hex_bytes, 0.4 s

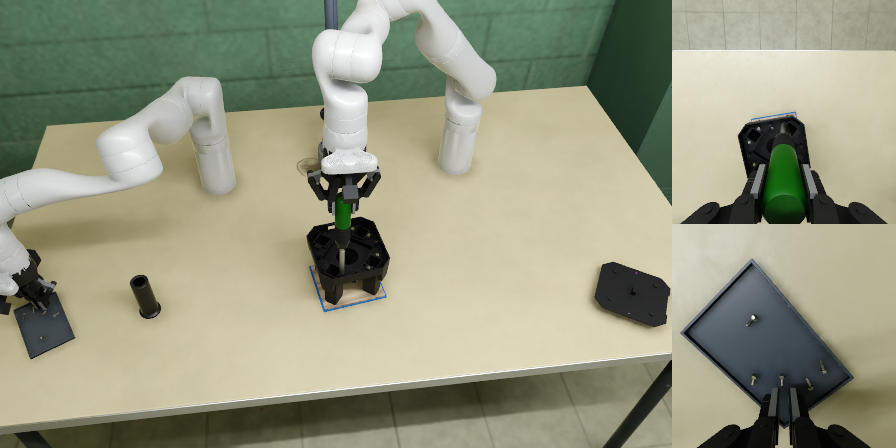R -665 1078 781, 1 100 7, -99 0 15, 8. L 9 791 795, -2 100 0, -99 -2 -11, 31. Camera 1121, 0 73 68, 100 1 0

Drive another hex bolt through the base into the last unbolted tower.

8027FE8008008007FFE4F8017FF8008008007FFC17
